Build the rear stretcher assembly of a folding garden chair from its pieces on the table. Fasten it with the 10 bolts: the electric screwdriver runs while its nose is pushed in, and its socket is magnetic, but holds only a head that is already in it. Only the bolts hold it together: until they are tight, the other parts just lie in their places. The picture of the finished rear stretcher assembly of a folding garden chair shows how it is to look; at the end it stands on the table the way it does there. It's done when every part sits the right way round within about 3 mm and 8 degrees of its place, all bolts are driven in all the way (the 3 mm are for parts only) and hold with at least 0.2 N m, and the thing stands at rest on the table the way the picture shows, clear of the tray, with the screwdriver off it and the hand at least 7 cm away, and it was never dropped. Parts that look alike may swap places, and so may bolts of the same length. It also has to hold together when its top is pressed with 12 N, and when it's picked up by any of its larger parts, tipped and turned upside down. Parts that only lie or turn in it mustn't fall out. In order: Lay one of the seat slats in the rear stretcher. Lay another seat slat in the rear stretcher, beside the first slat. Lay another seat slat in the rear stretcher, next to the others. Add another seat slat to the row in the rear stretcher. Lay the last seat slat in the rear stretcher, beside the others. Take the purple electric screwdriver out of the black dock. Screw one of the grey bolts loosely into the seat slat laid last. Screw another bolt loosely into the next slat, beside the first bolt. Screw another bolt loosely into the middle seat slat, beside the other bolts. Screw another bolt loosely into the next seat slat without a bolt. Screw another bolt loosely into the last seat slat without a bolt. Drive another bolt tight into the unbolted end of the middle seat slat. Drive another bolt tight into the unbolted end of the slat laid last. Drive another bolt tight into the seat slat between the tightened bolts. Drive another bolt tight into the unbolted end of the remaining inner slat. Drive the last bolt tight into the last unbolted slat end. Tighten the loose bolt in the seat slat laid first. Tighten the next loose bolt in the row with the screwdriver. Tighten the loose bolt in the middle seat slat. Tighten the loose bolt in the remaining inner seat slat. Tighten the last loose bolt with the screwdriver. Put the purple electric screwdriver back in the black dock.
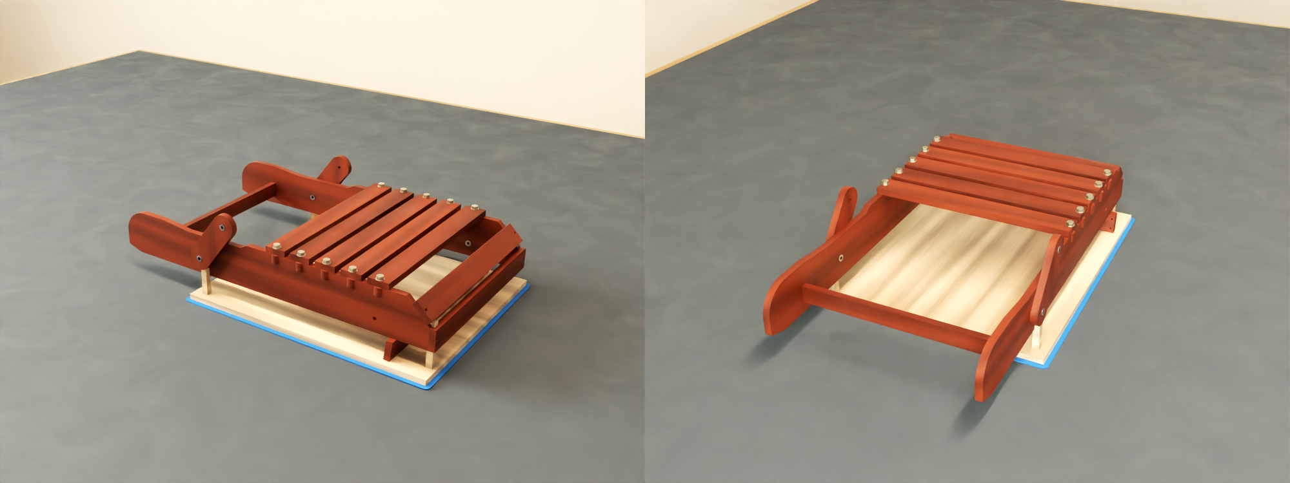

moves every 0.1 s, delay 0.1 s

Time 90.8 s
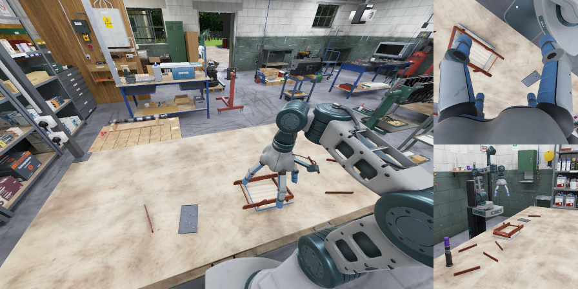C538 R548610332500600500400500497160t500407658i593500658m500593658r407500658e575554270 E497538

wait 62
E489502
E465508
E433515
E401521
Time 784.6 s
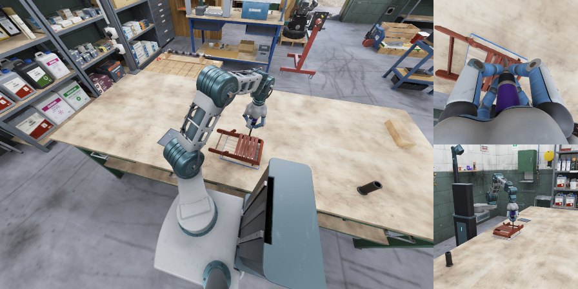C553 R551652393502600502577500436020t500480655i520500655m500519655r481500654e499562346 E425554

Ri462490471m501471481r535489475
Ri462490471m501471481r535489475
Ri462490471m501471481r535489475
Ri462490471m501471481r535489475
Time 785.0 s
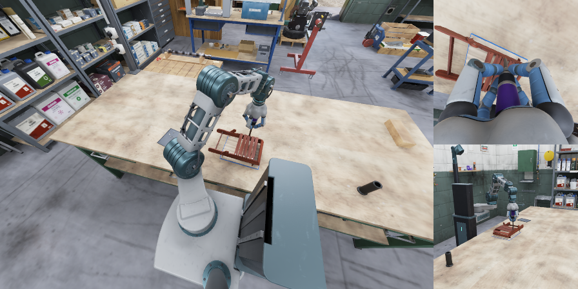C553 R551652393502600502577500436020t500480655i520500655m500519655r481500654e499562346 E425554

Ri462490471m501471481r535489475
Ri462490471m501471481r535489475
Ri462490471m501471481r535489475
Ri462490471m501471481r535489475
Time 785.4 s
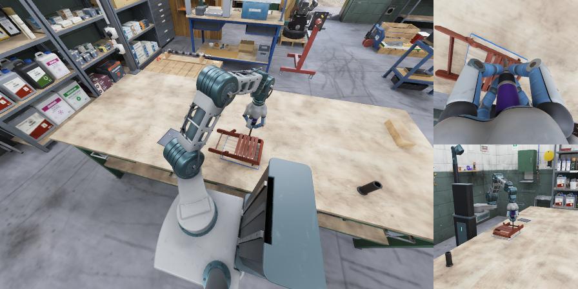C553 R551652393502600502577500436020t500480655i520500655m500519655r481500654e499562346 E425554

Ri462490471m501471481r535489475
Ri462490471m501471481r535489475
Ri462490471m501471481r535489475
Ri462490471m501471481r535489475
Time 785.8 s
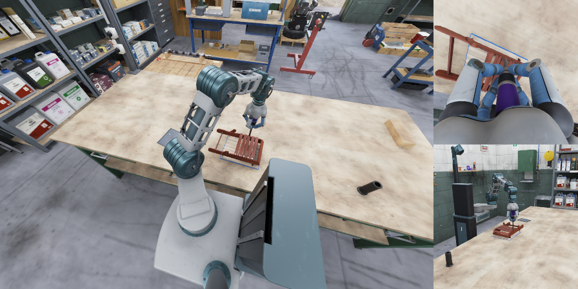C553 R551652393502600502577500436020t500480655i520500655m500519655r481500654e499562346 E425554

Ri462490471m501471481r535489475
Ri462490471m501471481r535489475
Ri462490471m501471481r535489475
Ri462490471m501471481r535489475
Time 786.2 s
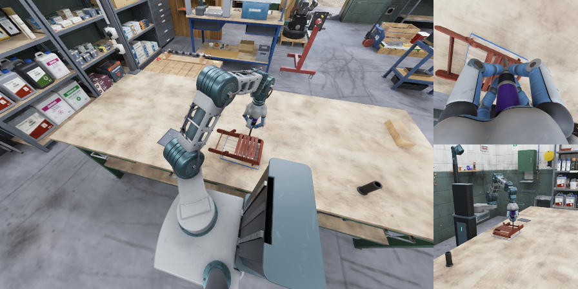C553 R551652393502600502577500436020t500480655i520500655m500519655r481500654e499562346 E425554

Ri462490471m501471481r535489475
Ri462490470m501471480r535489475
Ri462490470m501471480r535489475
Ri462490471m501471481r535489475
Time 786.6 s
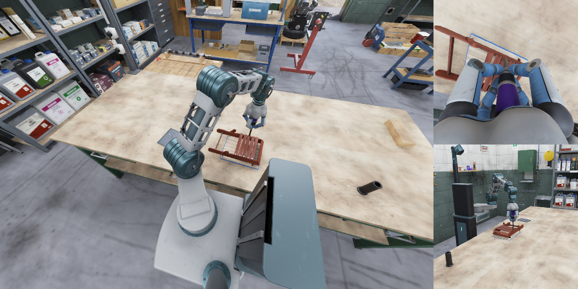C553 R551652393502600502577500436020t500480655i520500655m500519655r481500654e499562346 E425554

Ri462490471m501471481r535489475
Ri462490471m501471481r535489475
Ri462490471m501471481r535489475
Ri462490471m501471481r535489475
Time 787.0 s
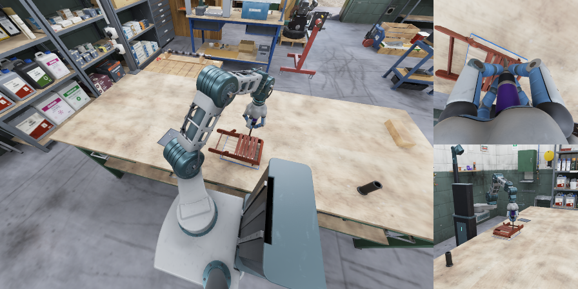C553 R551652393502600502577500436020t500480655i520500655m500519655r481500654e499562346 E425554

Ri462490471m501471481r535489475
Ri462490471m501471481r535489475
Ri462490471m501471481r535489475
Ri462490471m501471481r535489475
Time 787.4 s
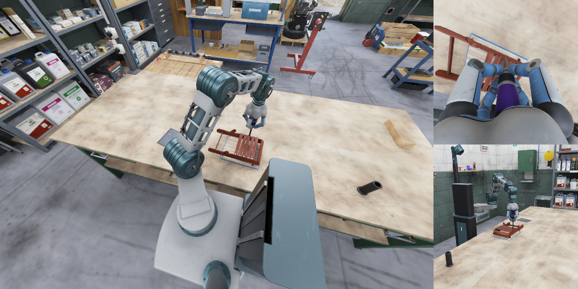C553 R551652393502600502577500436020t500480655i520500655m500519655r481500654e499562346 E425554

Ri462490471m501471481r535489475
Ri462490471m501471481r535489475
Ri462490471m501471481r535489475
Ri462490471m501471481r535489475
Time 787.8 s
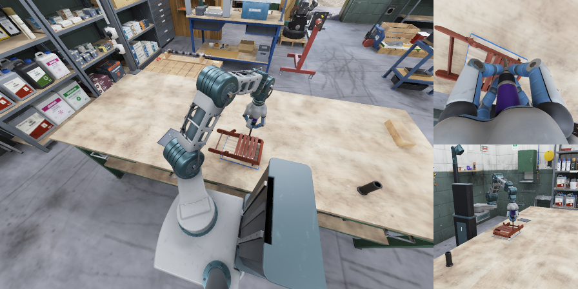C553 R551652393502600502577500436020t500480655i520500655m500519655r481500654e499562346 E425554

Ri462490471m501471481r535489475
Ri462490471m501471481r535489475
Ri462490471m501471481r535489475
Ri462490471m501471481r535489475
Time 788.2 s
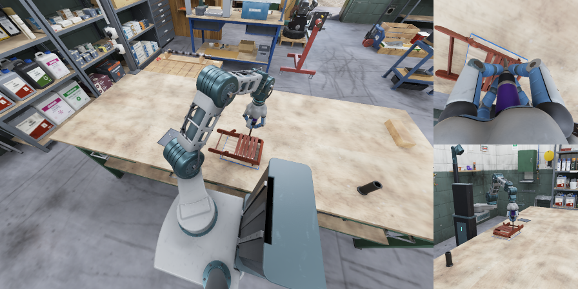C553 R551652393502600502577500436020t500480655i520500655m500519655r481500654e499562346 E425554

Ri462490471m501471481r535489475
Ri462490471m501471481r535489475
Ri462490471m501471481r535489475
Ri462490471m501471481r535489475
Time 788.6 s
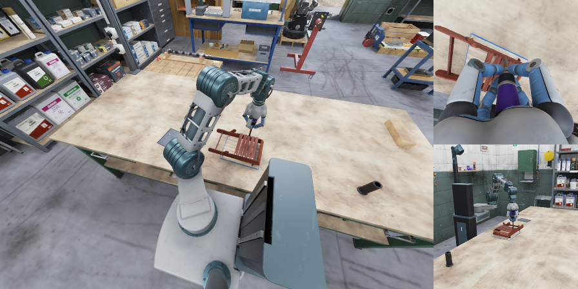C553 R551652393502600502577500436020t500480655i520500655m500519655r481500654e499562346 E425554

Ri462490471m501471481r535489476
Ri462490471m501471481r535489476
Ri462490471m501471481r535489476
Ri462490471m501471481r535489475
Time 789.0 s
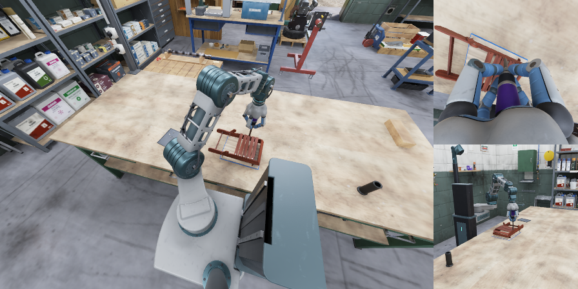C553 R551652393502600502577500436020t500480655i520500655m500519655r481500654e499562346 E425554

Ri462490471m501471481r535489475
Ri462490471m501471481r535489475
Ri462490471m501471481r535489476
R500501500i462490471m501471481r535489476
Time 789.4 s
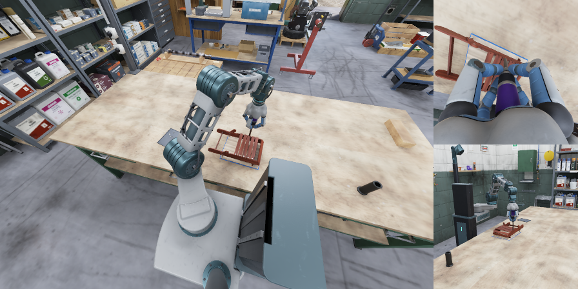C553 R551652393502600502577500436020t500480655i520500655m500519655r481500654e499562346 E425554

R499499500i462490471m501471481r535489475
R500497500500500500500i462490471m501471481r535489476
R500496499i462490471m501471481r535489476
R500494499t500525485i462490471m501471481r535489475
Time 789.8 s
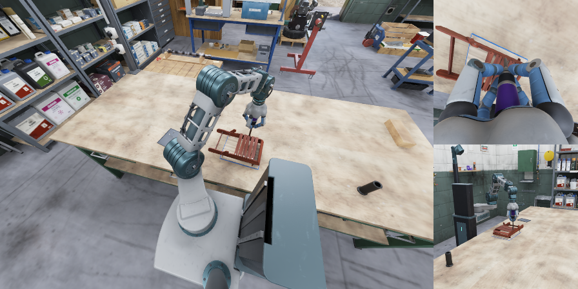C553 R550651393502600502577500436020t500480655i520500655m500519655r481500654e499562346 E425554

R500492500i462490471m501471481r535489475
R500490500i462490471m501471481r535489475
R499488500i462490471m501471481r535489475
R494486500i462490471m501471481r535489475
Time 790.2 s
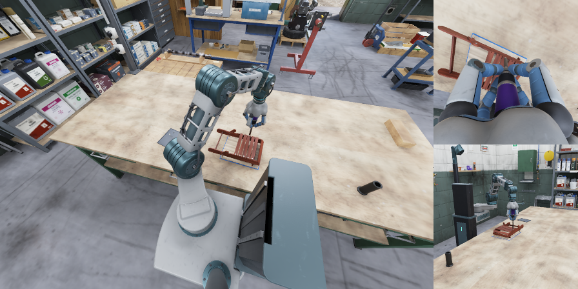C553 R550649393502600502577500436020t500480655i520500655m500519655r481500654e498561345 E425554

R488486501500499500500i462490471m501471481r535489475
R480489502500497500500i462490471m501471481r535489475
R473492503500495500500i462490471m501471481r535489475
R465494504500494500500i462490471m501471481r535489475
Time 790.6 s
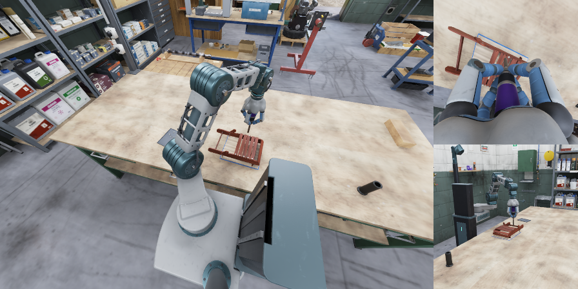C553 R546643393502600502578500438020t500480655i520500655m500519655r481500654e494559343 E425554

R458497504500494500500i462490471m501471481r535489475
R452499505500493500500i462490471m501471481r535489475
R449499506499492500500i462490471m501471481r535489475
R448500506499491500500i462490471m501471481r535489475
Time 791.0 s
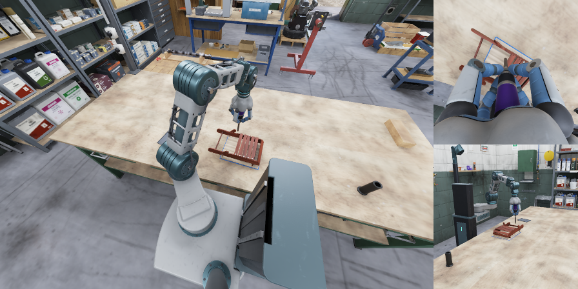C553 R528642396502600503584500445020t500480655i520500655m500519655r481500654e483556340 E425554

R448500506500491501500i462490471m501471481r535489475
R447500505500491501500i462490471m501471481r535489475
R447501505500490500500i462490471m501471481r535489475
R446501506500489500500i462490471m501471481r535489475
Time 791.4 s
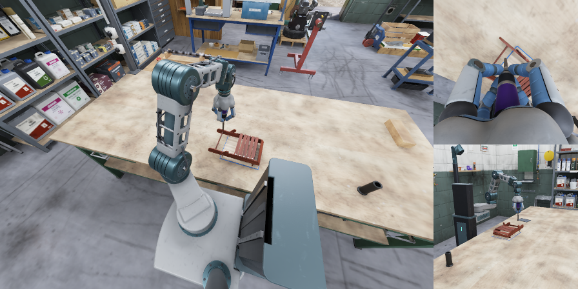C553 R506642398502600503590500457020t500480655i520500655m500519655r481500654e471554338 E425554

R446499506500489500500i462490471m501471481r535489475
R448498505500489501500i462490471m501471481r535489475
R448497504500489501500i462490471m501471481r535489475
R448497504500489500500i462490471m501471481r535489475
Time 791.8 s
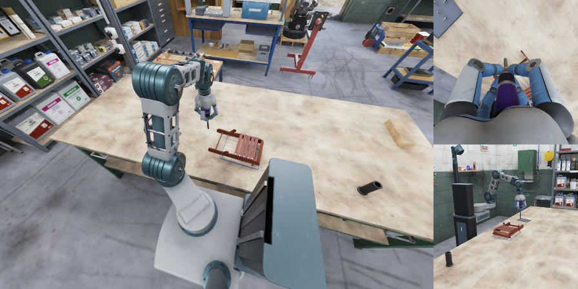C553 R483643401501600503596499472020t500480655i520500655m500519655r481500654e461553335 E425554

R446498505500489500500i462490471m501471481r535489475
R446499505500489500500i462490471m501471481r535489475
R447500505500489500500i462490471m501471481r535489475
R447500504500490501500i462490471m501471481r535489475
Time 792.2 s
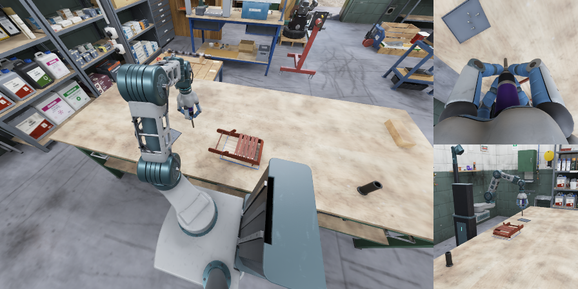C553 R460642404501600503599499488020t500480655i520500655m500519655r481500654e452553334 E425554

R447500504500490501500i462490471m501471481r535489475
R450500503500490500500i462490471m501471481r535489475
R452500503500490500500i462490471m501471481r535489475
R457503503500491501500i462490471m501471481r535489475
